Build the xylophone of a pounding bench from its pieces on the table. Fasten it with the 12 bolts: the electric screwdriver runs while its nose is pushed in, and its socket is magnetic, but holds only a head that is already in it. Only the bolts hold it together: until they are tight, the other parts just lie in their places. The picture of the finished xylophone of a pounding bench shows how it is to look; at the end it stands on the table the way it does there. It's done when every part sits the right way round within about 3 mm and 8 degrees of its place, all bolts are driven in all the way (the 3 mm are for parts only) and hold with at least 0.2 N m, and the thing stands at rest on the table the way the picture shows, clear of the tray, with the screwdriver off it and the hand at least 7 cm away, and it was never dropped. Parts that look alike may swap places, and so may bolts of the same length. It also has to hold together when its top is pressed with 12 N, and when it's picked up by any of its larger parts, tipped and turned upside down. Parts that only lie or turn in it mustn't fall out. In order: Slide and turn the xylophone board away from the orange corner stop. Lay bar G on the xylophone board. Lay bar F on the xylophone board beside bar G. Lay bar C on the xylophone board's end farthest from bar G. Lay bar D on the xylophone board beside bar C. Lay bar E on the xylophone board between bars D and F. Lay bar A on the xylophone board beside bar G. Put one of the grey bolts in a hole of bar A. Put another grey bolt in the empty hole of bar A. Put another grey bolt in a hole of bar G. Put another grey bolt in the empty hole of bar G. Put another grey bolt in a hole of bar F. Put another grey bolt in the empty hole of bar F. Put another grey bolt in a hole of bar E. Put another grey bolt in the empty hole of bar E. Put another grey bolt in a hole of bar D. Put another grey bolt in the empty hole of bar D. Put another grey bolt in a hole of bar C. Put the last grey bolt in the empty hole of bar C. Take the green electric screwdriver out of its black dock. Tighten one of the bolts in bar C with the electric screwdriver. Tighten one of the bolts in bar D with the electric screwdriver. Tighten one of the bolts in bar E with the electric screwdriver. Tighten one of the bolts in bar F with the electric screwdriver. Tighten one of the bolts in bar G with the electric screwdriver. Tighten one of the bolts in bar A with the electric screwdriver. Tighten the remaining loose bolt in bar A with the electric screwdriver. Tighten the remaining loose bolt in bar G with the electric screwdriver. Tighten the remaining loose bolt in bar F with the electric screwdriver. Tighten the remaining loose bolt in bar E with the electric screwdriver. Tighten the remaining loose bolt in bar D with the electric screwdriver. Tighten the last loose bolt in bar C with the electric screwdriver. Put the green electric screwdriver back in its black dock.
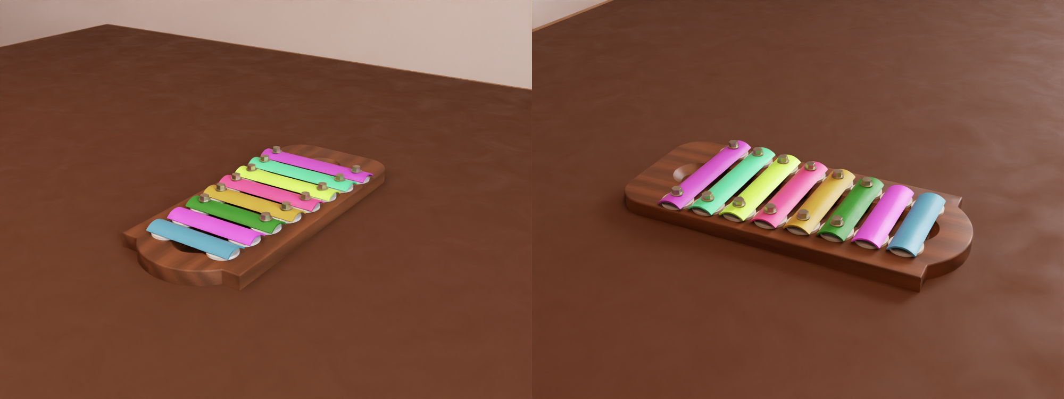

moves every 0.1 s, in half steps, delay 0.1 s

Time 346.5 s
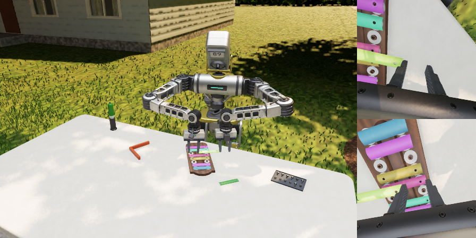C526 R513702560499600499400499498039e454640600 L556701560502600500600498502039e626634552

R450498531501494498500 L427496539
R465504525e468492537 L445502528501498506500
R485516516 L467514515
R501522506 L481524507499500504500
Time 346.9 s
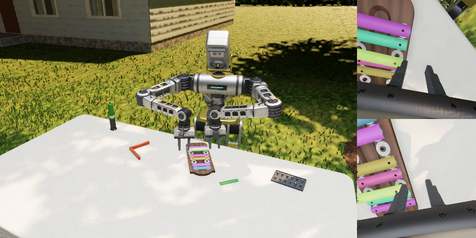C526 R503703565498600499400498496039e447639608 L546702567501600500600499504039e615636551

R509522502501498496500 L488522503
R511514501 L490512501
L491506498
R511502501
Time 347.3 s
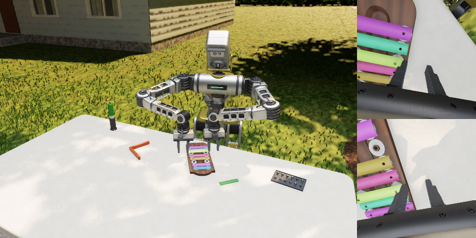C526 R503706565499600499400499495039e447641608 L546706567502600500600498504039e615638551

hold
hold
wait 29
R511502501500498498500 L492500500499498504500
R510504499 L492504502500498506500
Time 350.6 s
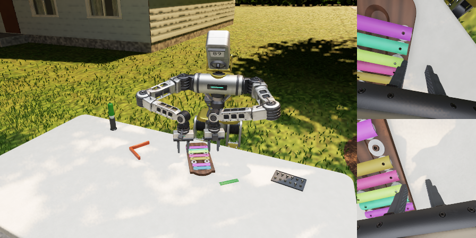C526 R503707565498600499400498495039e447641608 L546706567501600500600499505039e615638551

R512504499500496498500 L492508502
R512504499 L492508502500498506500
R511504501 L490508501
R511504503 L490506501
